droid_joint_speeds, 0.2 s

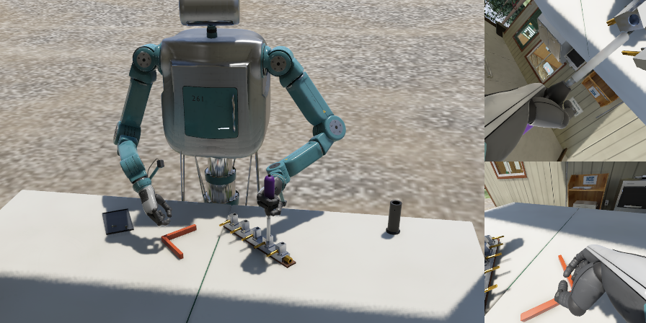R joints 12 20 -24 97 41 -57 34, 438 -82 838, -18 62 -76, 98 5 -19, 2, tips 17 34 106, 18 59 108, 6 43 74. L joints 10 41 -42 102 -75 -42 26, 528 295 960, 80 59 0, -59 80 -11, 0, tips 35 -64 103, 20 -37 68, 5 -37 67. Torso joints 379. Base. Camera 2022 437 1841, -89 -15 -43, -16 99 -2

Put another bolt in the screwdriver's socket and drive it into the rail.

[0.00, 0.00, 0.00, 0.00, 0.00, 0.00, 0.00, 0.98, 0.000, 0.000, 0.000, 0.000, 0.000, 0.000, 0.000, 0.000, 0.000, -0.01, -0.04, -0.02, -0.07, -0.10, -0.01, 0.09, 1.00, 0.000, 0.000, 0.000, 0.000, 0.000, 0.000, 0.000, 0.000, 0.000, 0.000, 0.000, 0.000, 0.00]
